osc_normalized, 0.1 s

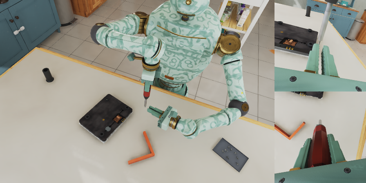R 485 -45 1038, 0 0 -100, -98 -17 0, 30. L 488 -14 873, -20 -97 -11, -98 20 1, 7. Base. Camera 1017 98 1671, -59 -21 -78, -39 92 4

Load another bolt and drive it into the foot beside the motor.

[-0.003, -0.087, -0.046, 0.000, 0.000, 0.000, 0.64, 0.019, 0.137, -0.009, 0.115, 0.130, 0.024, 0.84, 0.000, 0.000, 0.000]
